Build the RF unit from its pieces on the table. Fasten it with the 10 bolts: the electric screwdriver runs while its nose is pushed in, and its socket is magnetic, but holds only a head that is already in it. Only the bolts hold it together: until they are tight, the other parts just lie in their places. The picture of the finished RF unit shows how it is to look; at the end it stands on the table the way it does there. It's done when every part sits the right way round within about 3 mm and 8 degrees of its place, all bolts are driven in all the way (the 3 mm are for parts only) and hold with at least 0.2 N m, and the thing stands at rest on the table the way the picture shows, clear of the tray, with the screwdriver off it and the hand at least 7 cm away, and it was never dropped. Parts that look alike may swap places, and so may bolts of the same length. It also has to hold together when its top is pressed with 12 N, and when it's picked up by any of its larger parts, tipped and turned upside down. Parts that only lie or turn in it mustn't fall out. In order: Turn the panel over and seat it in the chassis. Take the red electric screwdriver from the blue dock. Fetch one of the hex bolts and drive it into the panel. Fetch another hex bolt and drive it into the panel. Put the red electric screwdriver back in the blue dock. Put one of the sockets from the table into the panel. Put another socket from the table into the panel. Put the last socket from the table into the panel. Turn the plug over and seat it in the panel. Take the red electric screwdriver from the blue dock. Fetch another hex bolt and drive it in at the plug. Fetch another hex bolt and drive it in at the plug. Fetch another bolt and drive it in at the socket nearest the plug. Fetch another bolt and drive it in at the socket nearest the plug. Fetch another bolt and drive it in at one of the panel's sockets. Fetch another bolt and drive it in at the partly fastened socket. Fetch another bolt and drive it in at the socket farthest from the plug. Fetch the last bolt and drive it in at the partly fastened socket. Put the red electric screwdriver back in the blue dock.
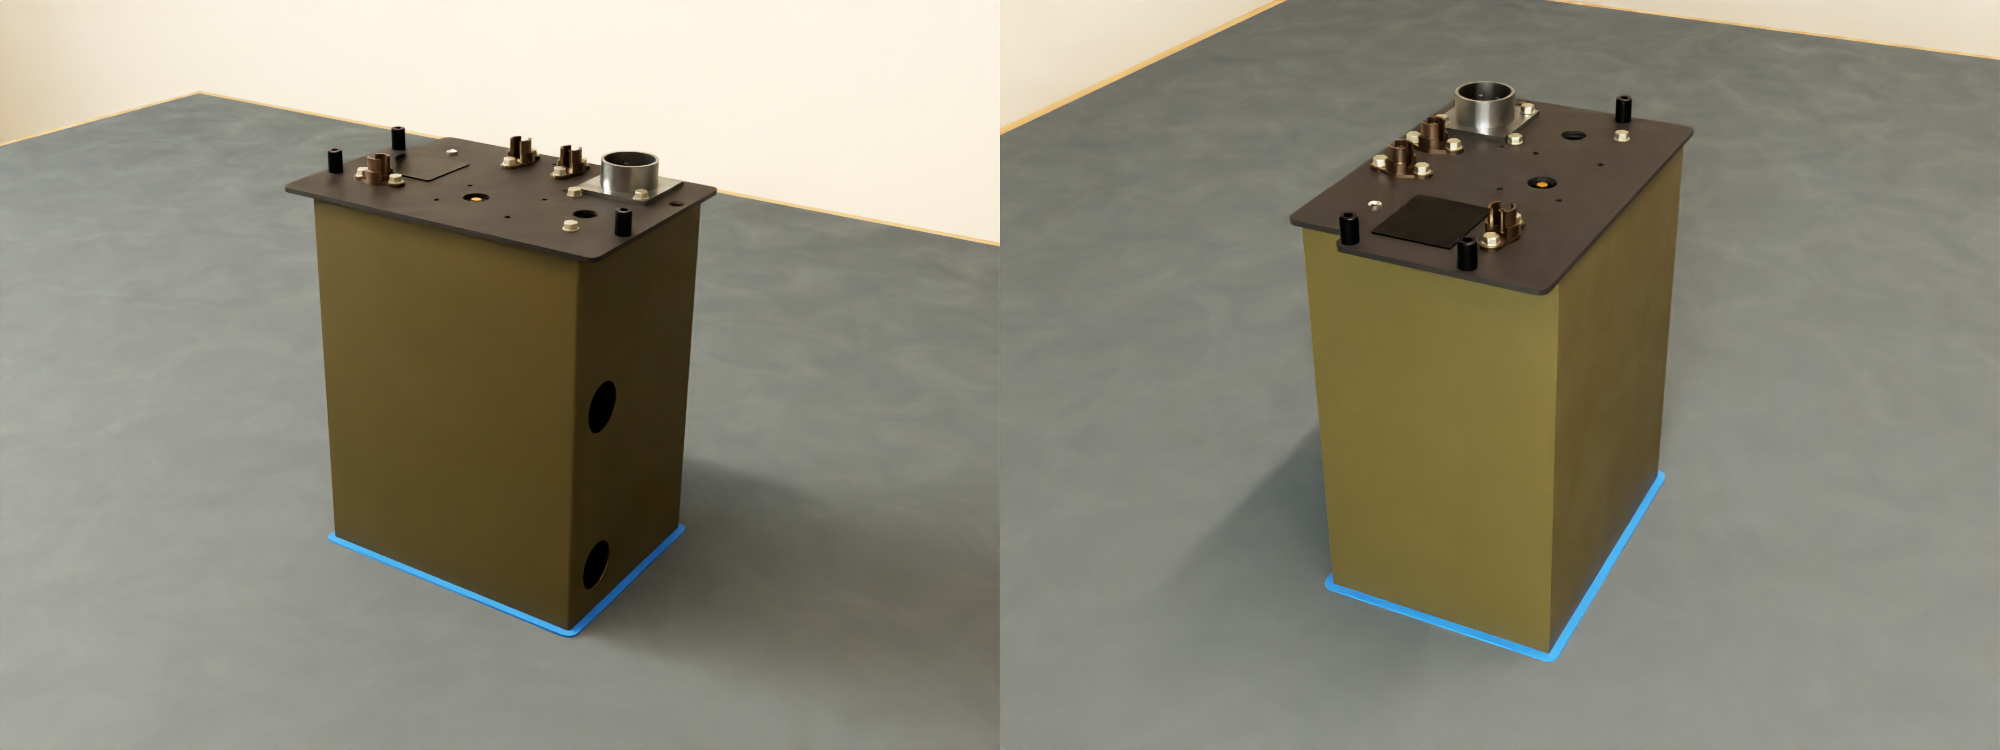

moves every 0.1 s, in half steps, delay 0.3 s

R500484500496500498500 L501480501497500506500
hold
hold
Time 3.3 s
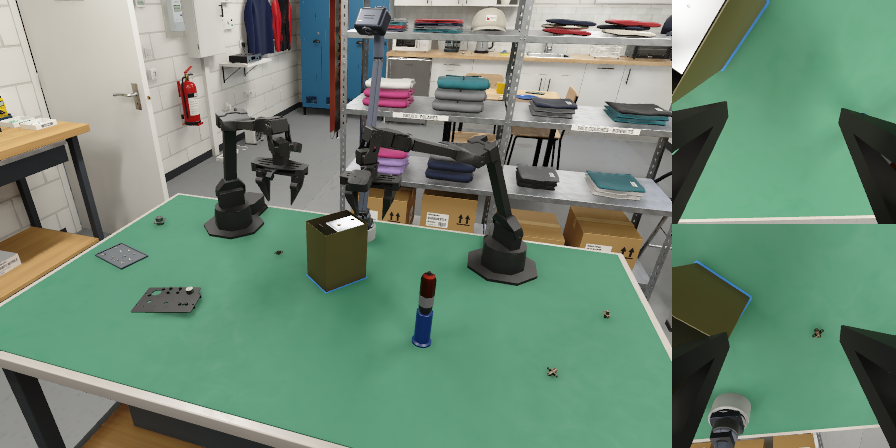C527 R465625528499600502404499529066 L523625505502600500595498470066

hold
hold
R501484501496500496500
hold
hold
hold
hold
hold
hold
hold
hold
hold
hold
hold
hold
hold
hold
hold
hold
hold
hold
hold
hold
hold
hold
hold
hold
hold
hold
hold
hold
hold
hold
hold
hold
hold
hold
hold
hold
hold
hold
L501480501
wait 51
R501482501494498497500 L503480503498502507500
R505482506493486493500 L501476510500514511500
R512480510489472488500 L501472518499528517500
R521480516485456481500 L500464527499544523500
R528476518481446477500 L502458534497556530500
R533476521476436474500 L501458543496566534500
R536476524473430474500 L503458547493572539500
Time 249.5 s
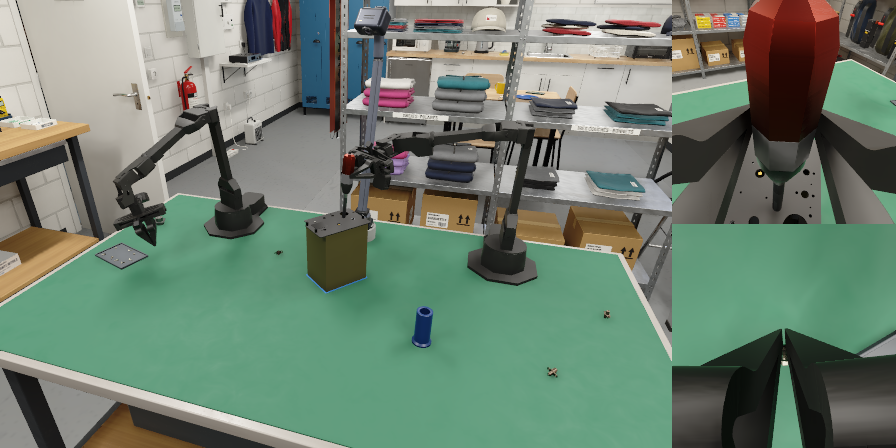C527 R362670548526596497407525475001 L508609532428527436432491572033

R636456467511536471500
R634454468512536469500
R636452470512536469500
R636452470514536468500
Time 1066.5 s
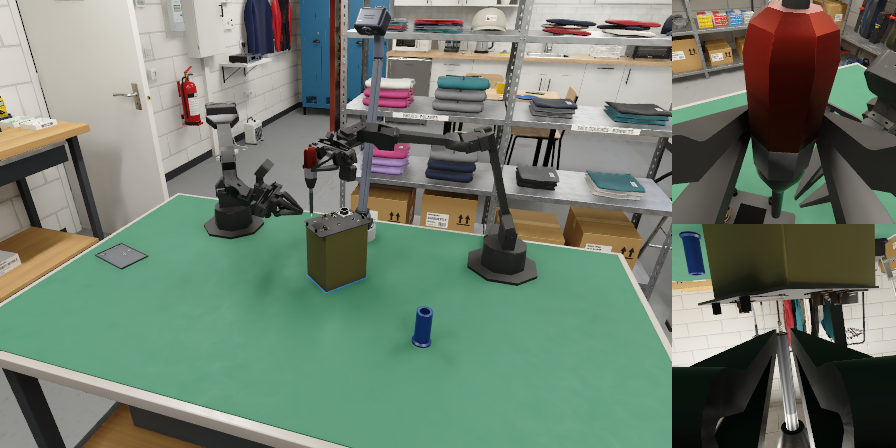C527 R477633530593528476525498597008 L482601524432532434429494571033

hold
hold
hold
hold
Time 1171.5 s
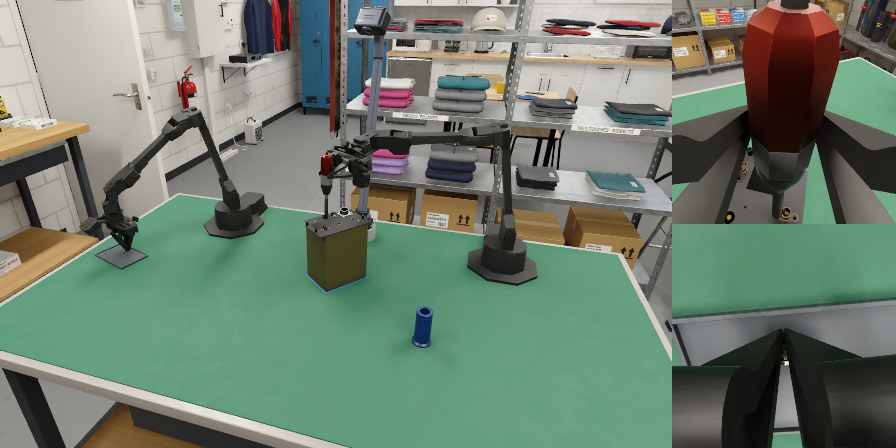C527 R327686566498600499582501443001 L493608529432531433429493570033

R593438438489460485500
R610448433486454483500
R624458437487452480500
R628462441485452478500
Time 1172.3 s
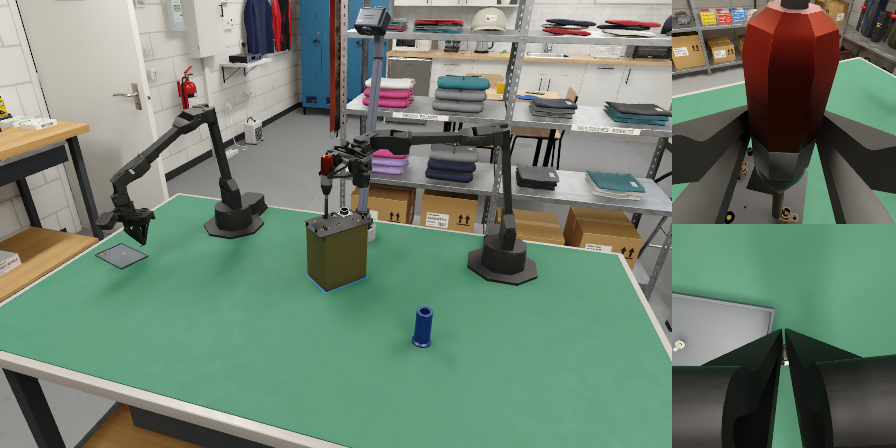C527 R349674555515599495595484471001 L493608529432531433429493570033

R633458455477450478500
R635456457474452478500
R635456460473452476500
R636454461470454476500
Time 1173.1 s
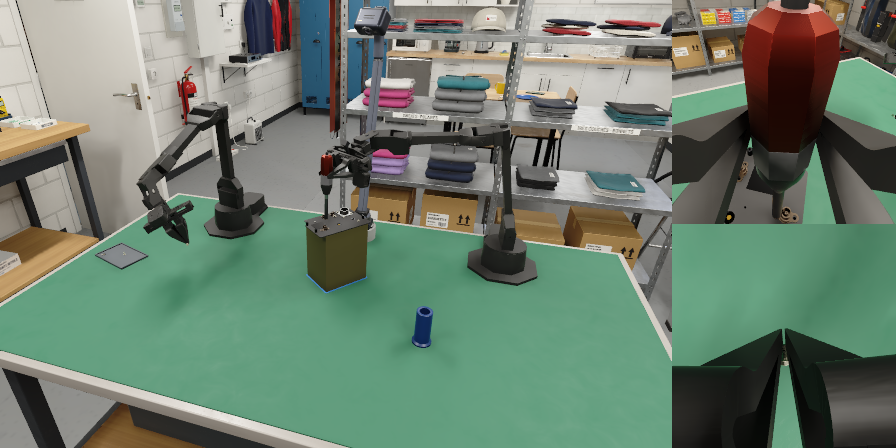C527 R391666541544589492587460528001 L493608529432531433429493570033

R635444472461460476500
R635442475460462474500
R635440481459464473500
R635438484459466473500
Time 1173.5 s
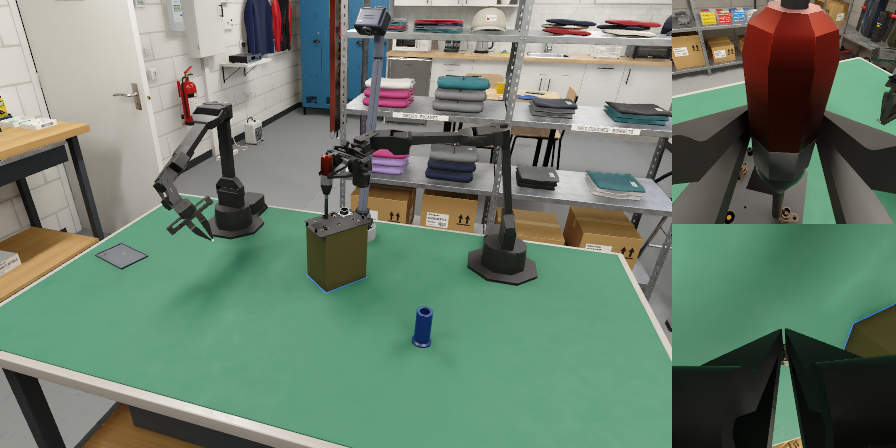C527 R412660536558581490571456555001 L493608529432531433429493570033

R635436487457468472500
R635436487457472472500
R635438489459474470500
R633438491459478470500
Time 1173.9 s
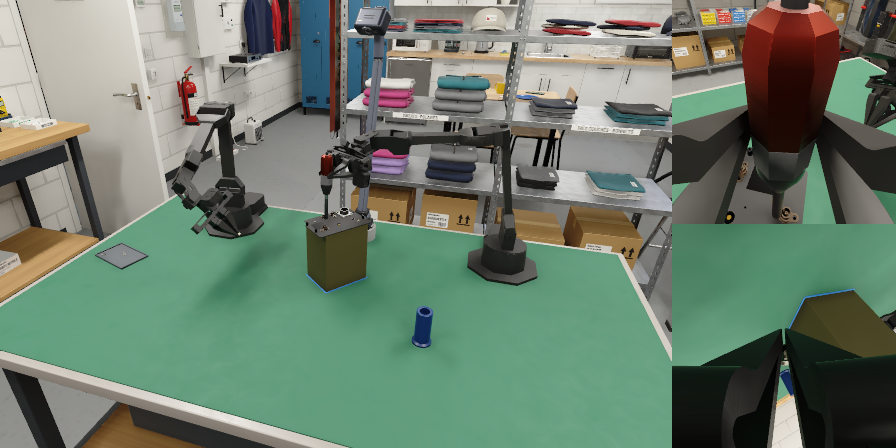C527 R432653533570570488551461576001 L493608529432531433429493570033

R632438495459482470500
R628440493460486469500
R620446495461492470500
R609454494466496475500 L501460501
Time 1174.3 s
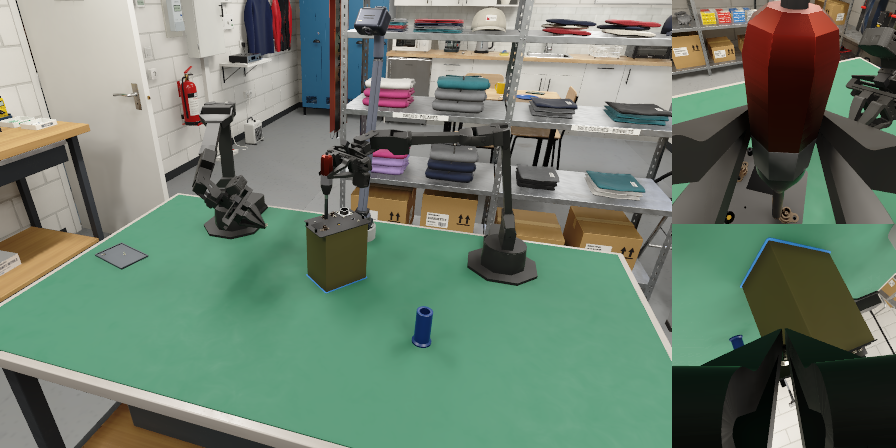C527 R453646531582556487533473590001 L493608529432531433429493570033

R595466496471500478500 L497442497498500504500
R577480497478502482500 L489420494
R551500499486502488500 L470396495
R530512500 L455388495500502511500
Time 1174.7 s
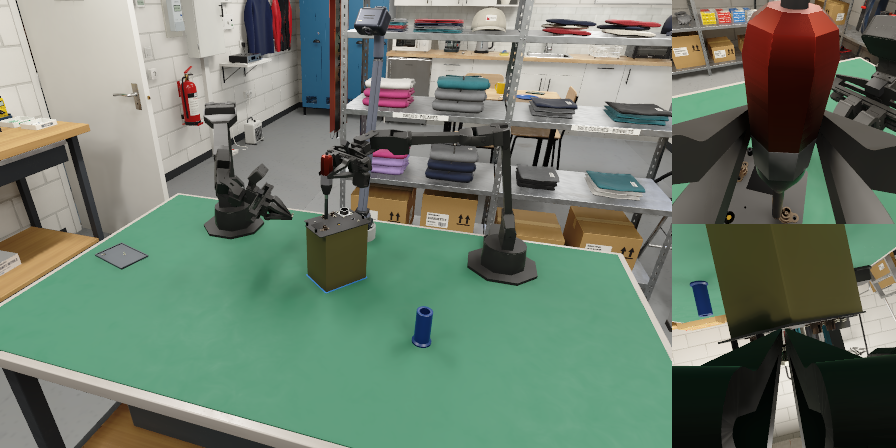C527 R472638531590540482524489597001 L493608529432531433429493570033

R513518499496502496500 L444406495
R507516499 L444424492501502510500
L455446490501502510500
L472460488500500511500
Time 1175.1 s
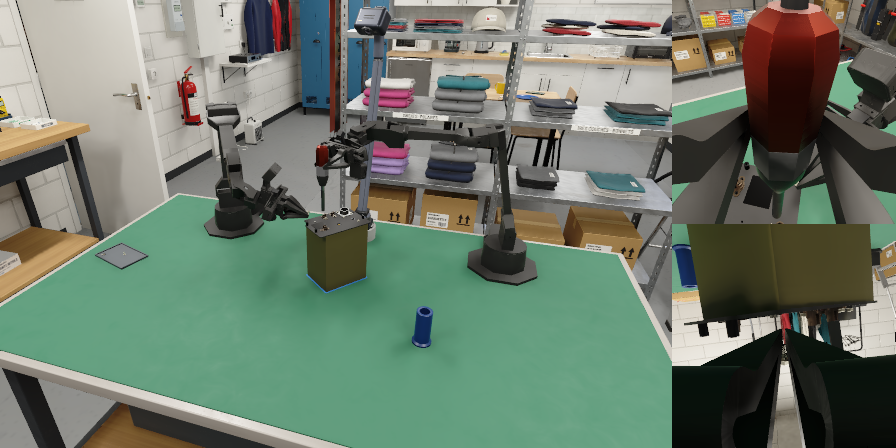C527 R482638531592532479523497597001 L489601529432532434429496571033

L494460484499498514500
L509458483499498514500
R503500503500498500500 L515460484
L518466484
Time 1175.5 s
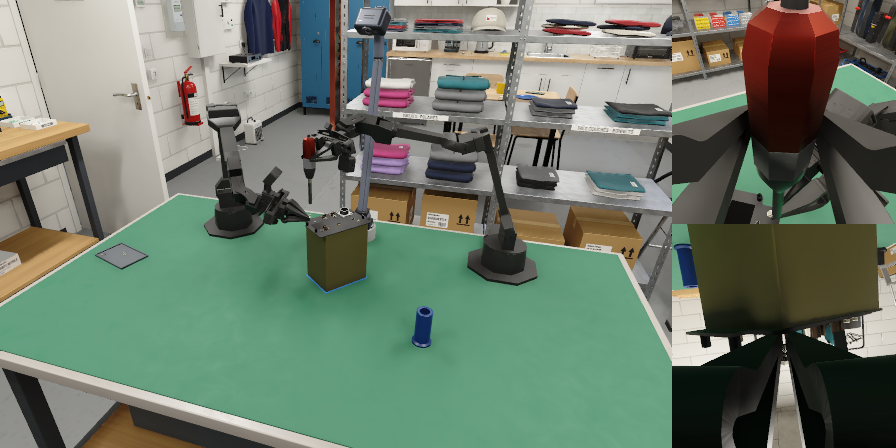C527 R482640530593531478524497597001 L481597529431532435430495572033

hold
L519446485
hold
hold
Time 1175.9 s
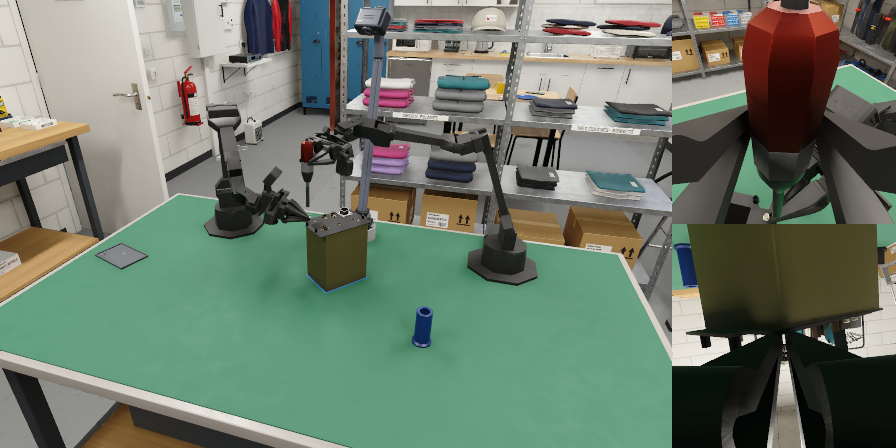C527 R482640530593530478524497597001 L480600529431532435430494571033

hold
hold
hold
hold
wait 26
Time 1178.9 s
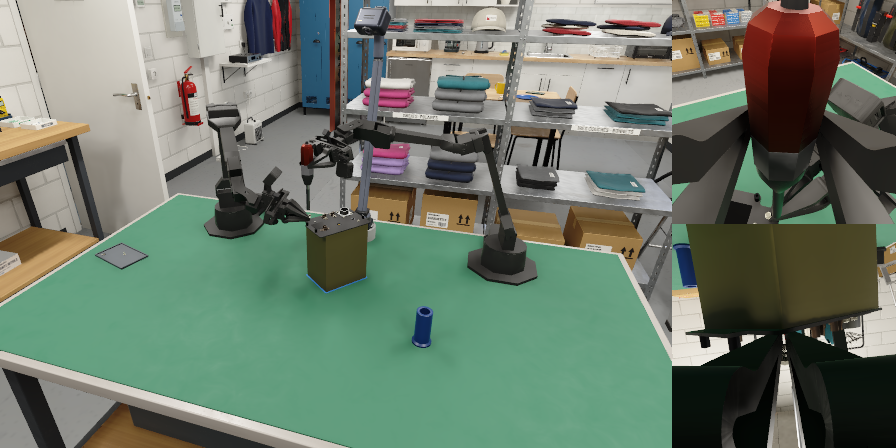C527 R482640530593530478524497597001 L480601528431532435430494571033

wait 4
L520440487
L522444482
L523448481
L523450478
L523448481
L522448485
L519446488
L517446492
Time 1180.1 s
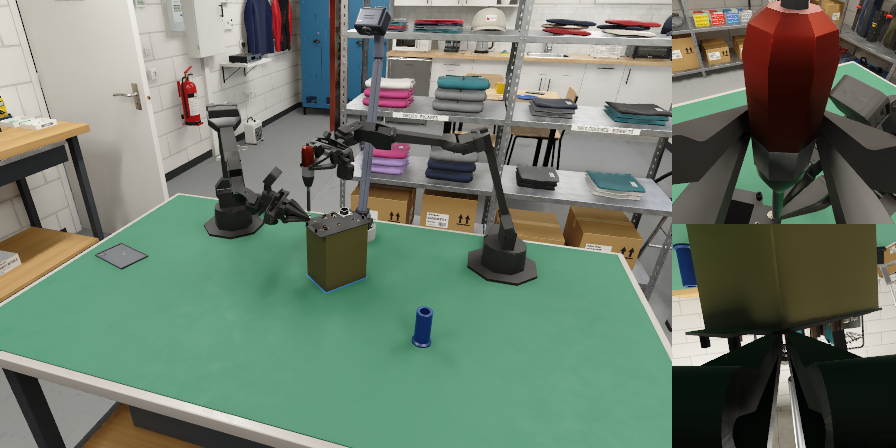C527 R482640530593530478524497597001 L481602527431532435430494571033

L519450491
L517454489
L516452488
L513450485
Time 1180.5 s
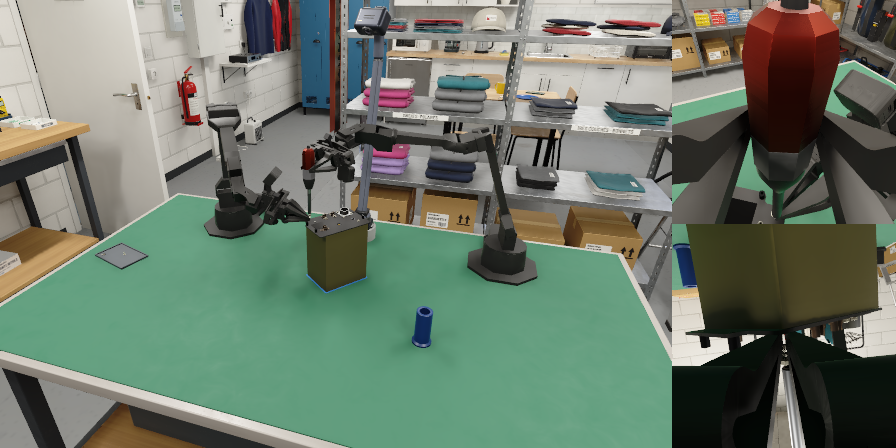C527 R482640530593530478524497597001 L481604527431532435430494571033

L513448482
L514446479
L513448488
L513452493
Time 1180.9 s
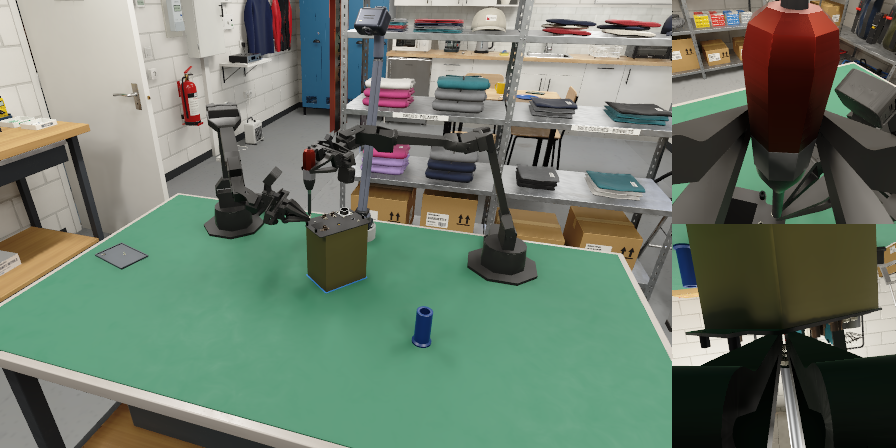C527 R482640530593530478524497597001 L481604527431531435430493571033

L513454496
hold
hold
hold
hold
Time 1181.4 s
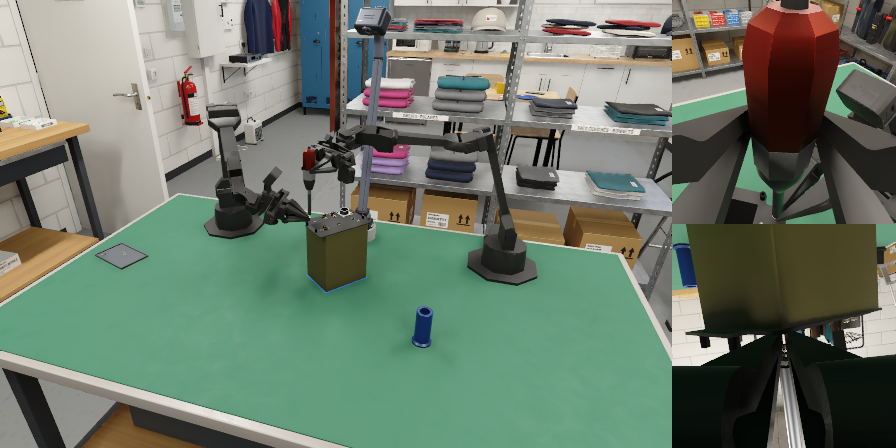C527 R482640530593530478524497597001 L481604526431531435430493571033

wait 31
L511450498
L512444495
L512442495
L511442498
L511442498
L512442495
hold
L510444493
hold
hold
hold
hold
hold
hold
hold
hold
hold
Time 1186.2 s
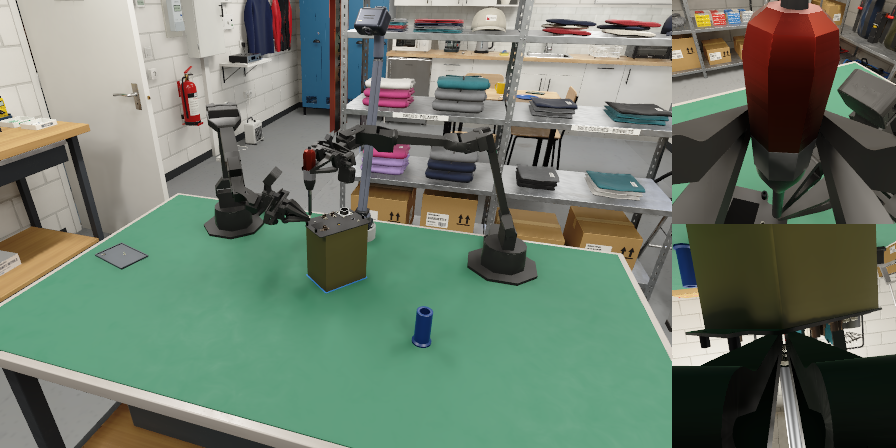C527 R482640530593530478524497597001 L482604526431531435430494571033

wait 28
L512448492
L513452493
L513454496
L511456498
hold
hold
L513454496
L514454495
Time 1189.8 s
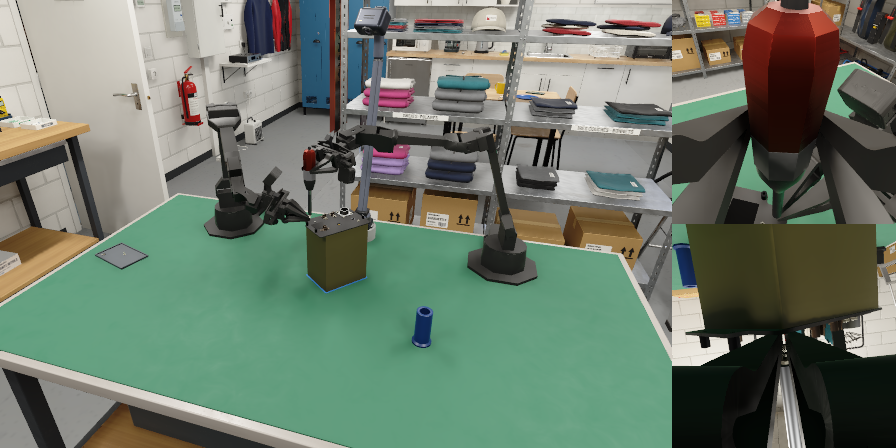C527 R482640530593530478524497597001 L482604526431531435430493571033

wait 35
L513456496
L513466502
L513478505
L513486502
L513494499
L510500496
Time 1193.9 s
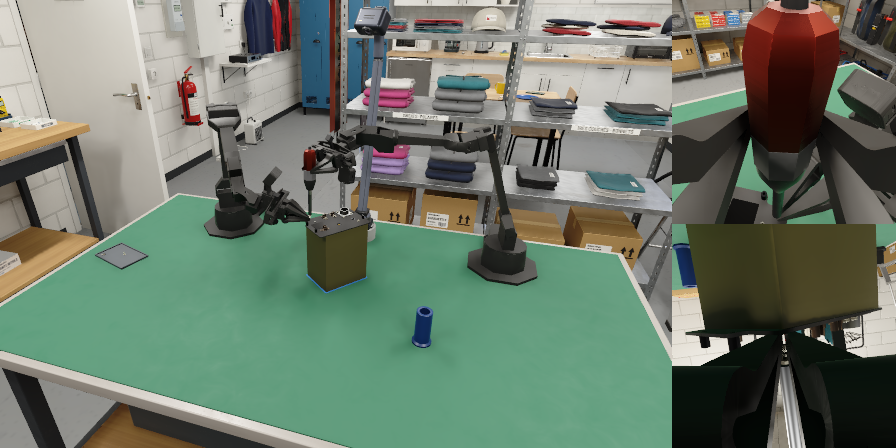C527 R482640530593530478524497597001 L482604526431531435430493571033

L509502497
L507504496
L507502496
L507506496
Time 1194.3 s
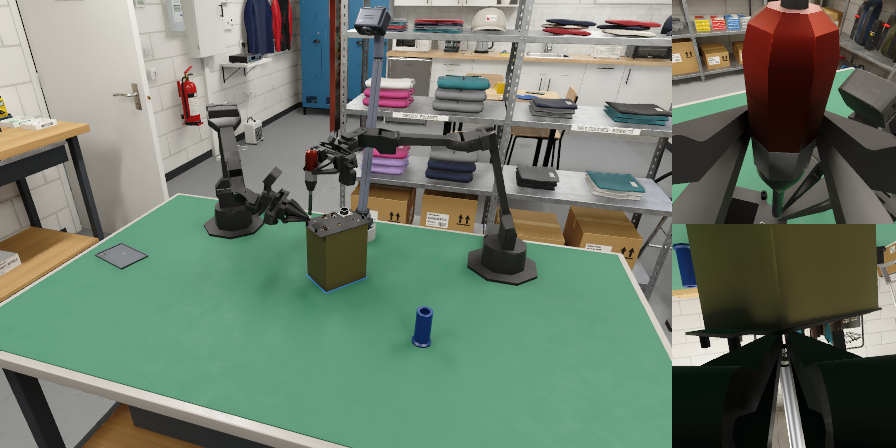C527 R482640530593530478524497597001 L483604526430528434430492571033

L507506496
hold
L504500499
L500488503
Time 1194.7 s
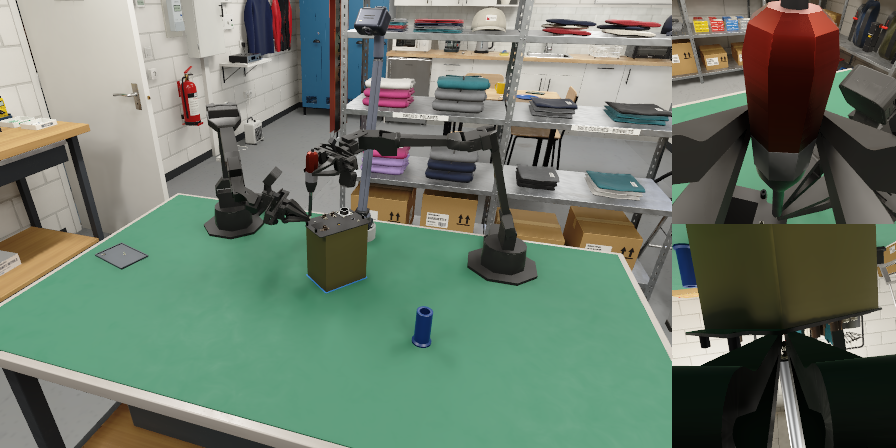C527 R482640530593530478524497597001 L483606526430527435430491571033

L496476504
L493468498
L490466495
L495464494
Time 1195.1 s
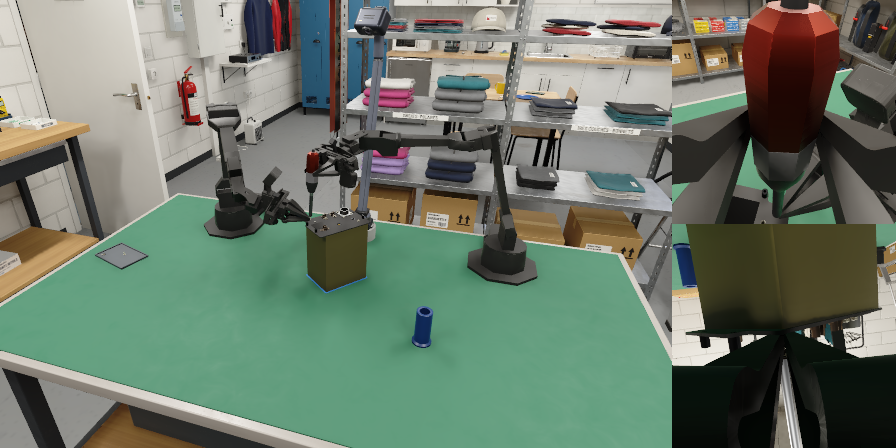C527 R482640530593530478524497597000 L484606526430527434430491571033

R501484499497500497500 L506470500498500507500
hold
L507470502
hold
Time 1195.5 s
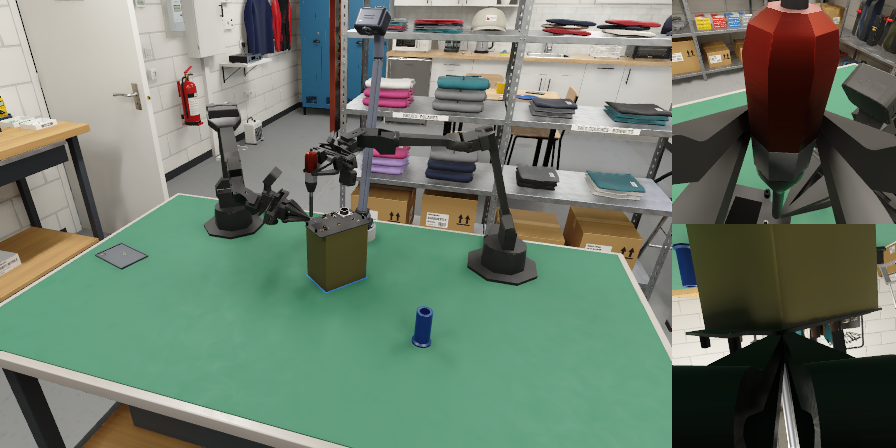C527 R482640530593530478524497597000 L483605526431530434430494571033

hold
hold
hold
hold
hold
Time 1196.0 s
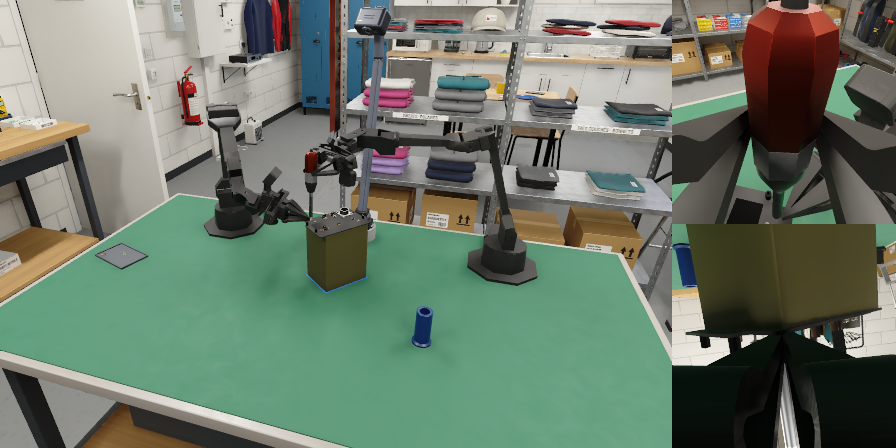C527 R482640530593530478524497597000 L483605525431529434429494571033

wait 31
R494468497494500497500 L504458502500502506500
R485442495492500494514 L502438496501502504500
R472430499490502493509 L499424493
R460430501490502493500 L500412492
R457444507493502495500 L500424489
R460458510 L503438489
R470468509
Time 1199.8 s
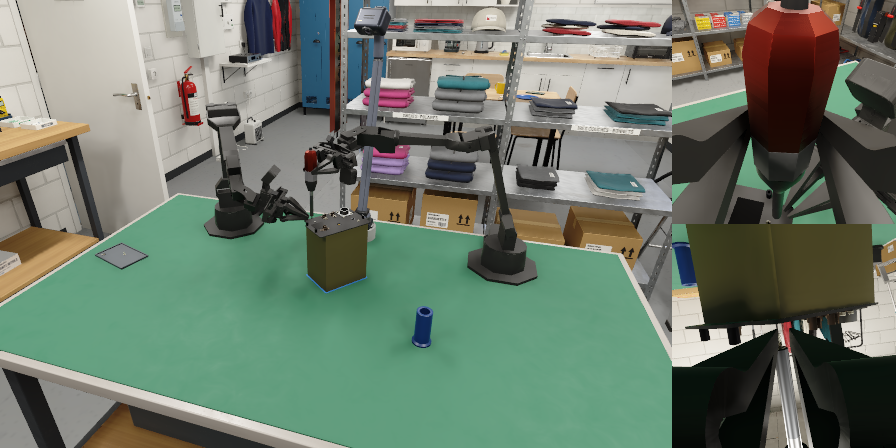C527 R481637531593530478523497597008 L482603526431531435430495572033

hold
hold
hold
hold
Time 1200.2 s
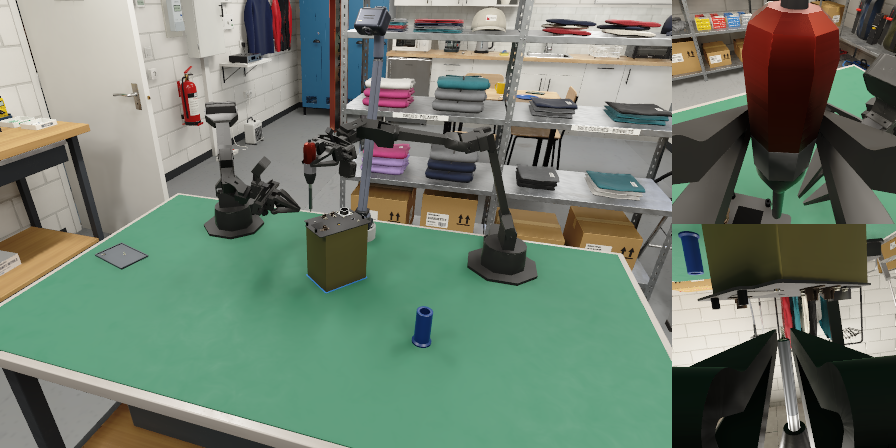C527 R475632531593529477524498597008 L482599526431531435430494571033

hold
hold
hold
hold
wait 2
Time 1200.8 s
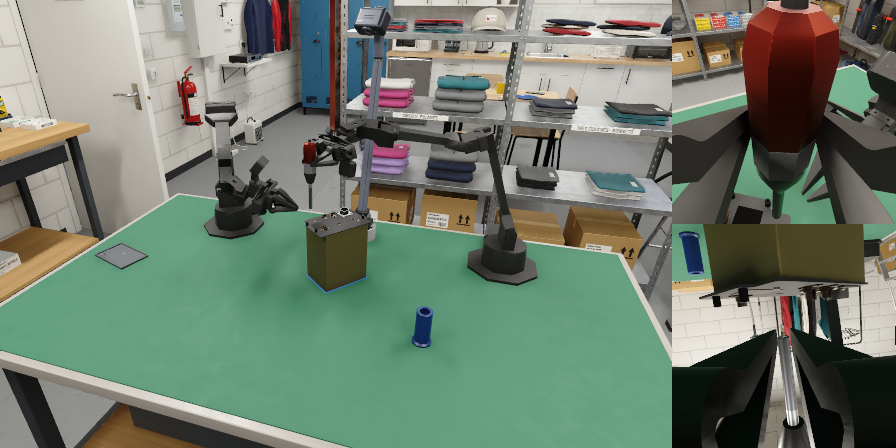C527 R474632532593529478524498597008 L482599526431531435430494571033

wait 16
R489482497492498500500 L513452502501500510500
R474488489481494506500 L525438518505502512500
R450498484470488517500 L535430535509504516500
R424508480461484525500 L542422551512506522500
R403522481459480532500 L546424555508508520500
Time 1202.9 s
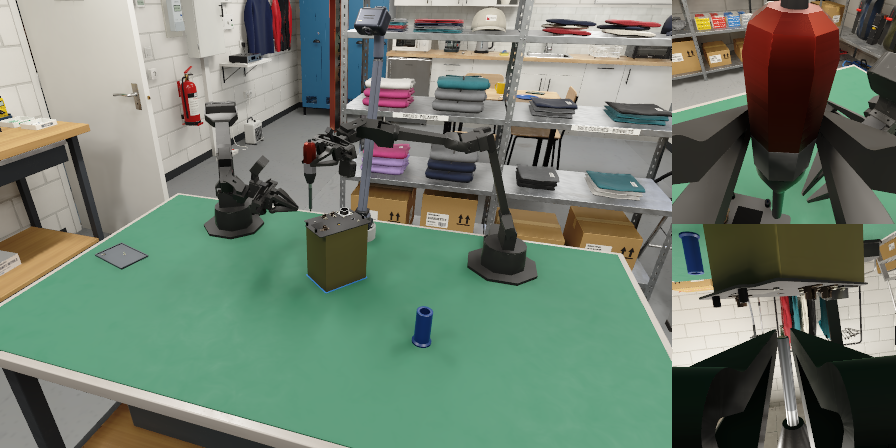C527 R474632532593529478524498597008 L482599526431531435430494571033

R386530486460478537500 L545440548497508511500
R377536488465476538500 L540456528488506505500
R373538492469476540500 L534464510
R371538497473478539500 L528468495494500508500
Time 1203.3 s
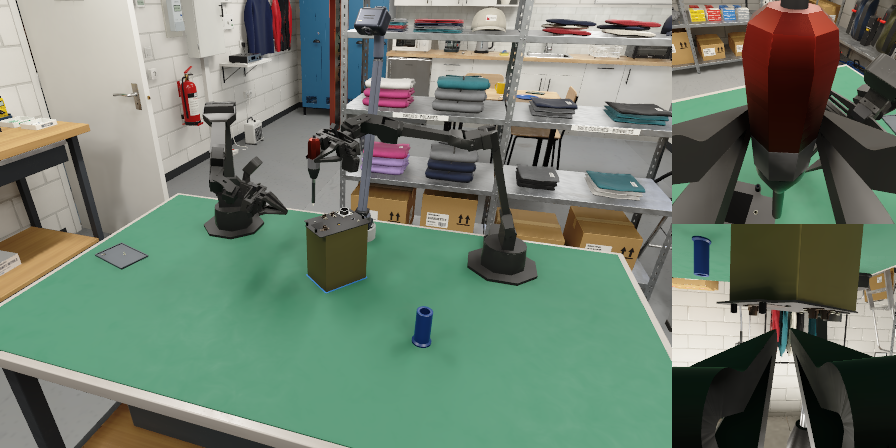C527 R464635530591536480515517598008 L485597531429533438431488572033

R370538498477480537500 L523468487
R371538499482482536500 L522466485498498510500
R368538499485484536500 L520464484
R370536501487484533506 L519460482
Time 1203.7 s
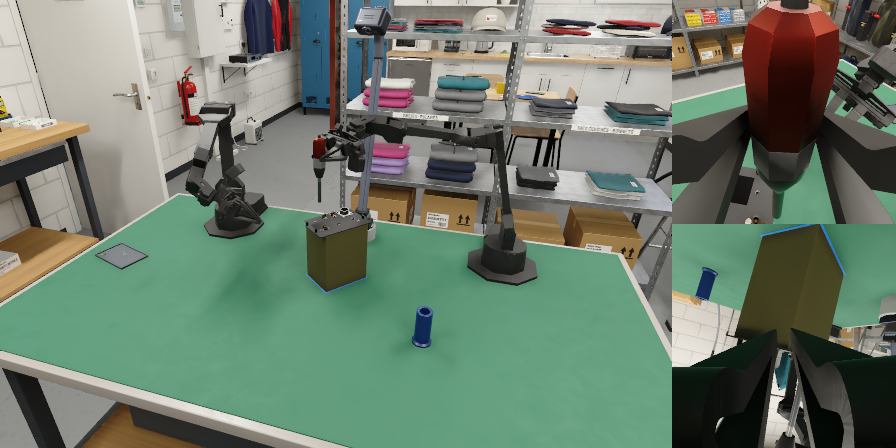C527 R445643530584552484496534594008 L488599535428532438433493574033

R368534502490486534500
R368530505492488532500
R367528506492488532500
R365528508492490532500
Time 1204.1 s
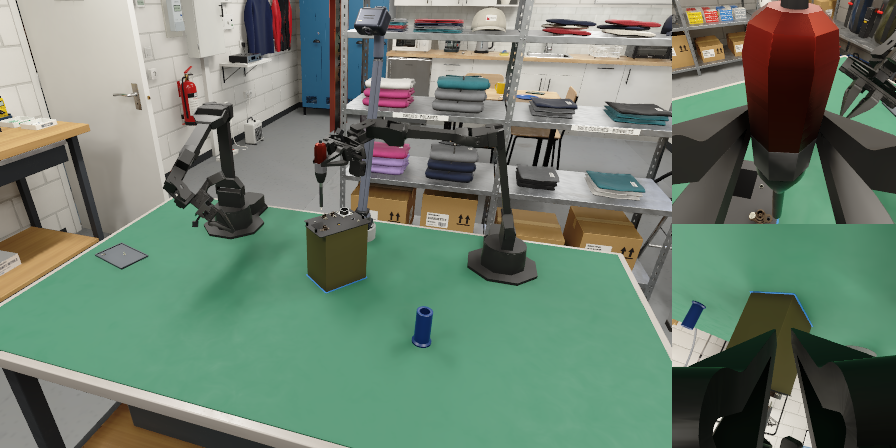C527 R425650531574566487480539590013 L489602535429533438432494574033

R364528509493490531500
R364528512493492531500
R362526513495492530500
R362524516496492531500
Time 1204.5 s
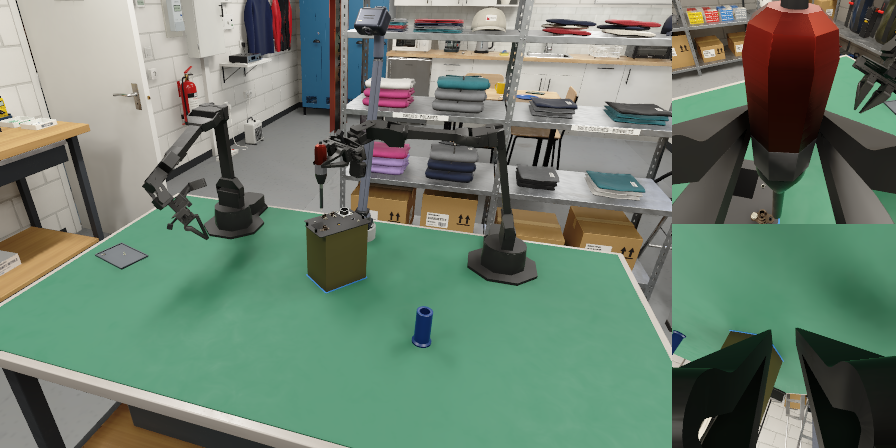C527 R405656533562578490468537587014 L489603534429533437432494573033

R362522519496492531500
R362522522496492531500
R362520525496492531500
R362520525497492530500
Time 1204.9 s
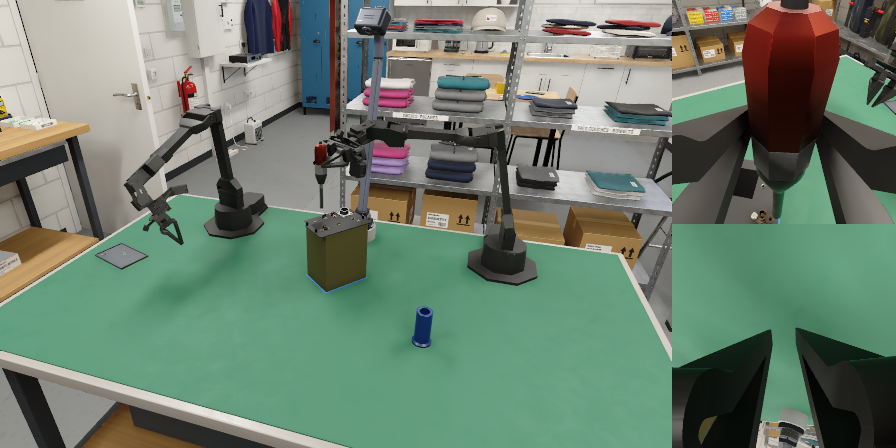C527 R384662536550586492458533585014 L489603534429533437432494573033

R362518527497490530500
R362518530497490530500
R360516532497490530500
R360516534499490531500
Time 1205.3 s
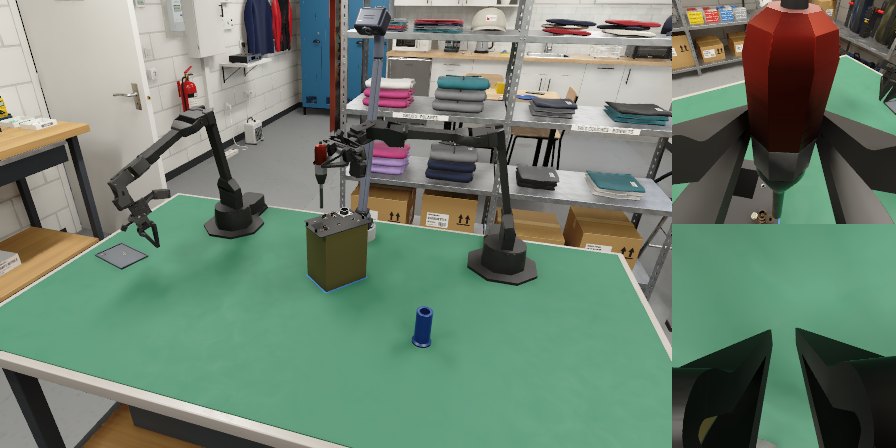C527 R364667540537593493449526582014 L489603534429533437432494573033

R361514536497490532500
R363512537497488532500
R364510539499488531500
R370506539500488530500
